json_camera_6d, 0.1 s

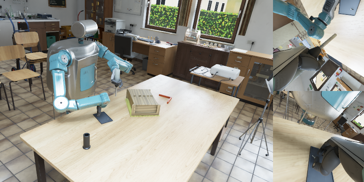R -293 185 1553, -19 90 38, -20 -42 89, 3, tips 18 34 107, 18 60 108, 6 44 74. L -90 -43 1403, 78 53 -34, 61 -51 61, 0, tips 36 -63 103, 20 -34 72, 6 -35 71. Base. Camera 841, 10 -91 -40
{"right": {"position": [-0.293, 0.185, 1.553], "rotation": [-0.961, -0.098, -0.259, -0.198, -0.415, 0.888], "gripper": 0.003, "thumb": [0.018, 0.034, 0.107], "index": [0.018, 0.060, 0.108], "middle": [0.006, 0.044, 0.074]}, "left": {"position": [-0.090, -0.043, 1.403], "rotation": [-0.151, 0.677, 0.720, 0.613, -0.507, 0.606], "gripper": 0.000, "thumb": [0.036, -0.063, 0.103], "index": [0.020, -0.034, 0.072], "middle": [0.006, -0.035, 0.071]}, "base": [0.000, 0.000, 0.000]}

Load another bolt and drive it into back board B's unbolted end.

{"right": {"position": [-0.298, 0.188, 1.555], "rotation": [-0.959, -0.095, -0.266, -0.204, -0.416, 0.886], "gripper": 0.003, "thumb": [0.018, 0.034, 0.107], "index": [0.018, 0.059, 0.108], "middle": [0.006, 0.044, 0.075]}, "left": {"position": [-0.090, -0.043, 1.403], "rotation": [-0.156, 0.674, 0.722, 0.614, -0.506, 0.606], "gripper": 0.000, "thumb": [0.034, -0.066, 0.101], "index": [0.022, -0.044, 0.056], "middle": [0.006, -0.043, 0.055]}, "base": [0.000, 0.000, 0.000]}
